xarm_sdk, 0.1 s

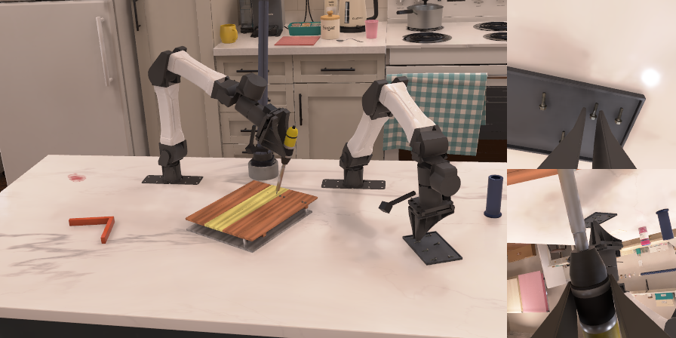R 261 121 944, 39 79 -47, -90 44 0, 32. L 440 485 787, -4 9 -100, -91 -41 0, 11. Camera 2036 417 1634, -90 -20 -38, -19 98 -6
right.set_servo_cartesian([260.6, 121.2, 943.8, 179.9, 62.1, -115.9])
right.set_gripper_position(361)
left.set_servo_cartesian([440.2, 484.8, 787.0, -180.0, 5.3, -66.1])
left.set_gripper_position(129)

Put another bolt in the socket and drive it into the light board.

right.set_servo_cartesian([260.2, 121.6, 941.1, 179.8, 61.9, -115.9])
right.set_gripper_position(310)
left.set_servo_cartesian([438.5, 484.0, 778.8, -180.2, 5.2, -67.6])
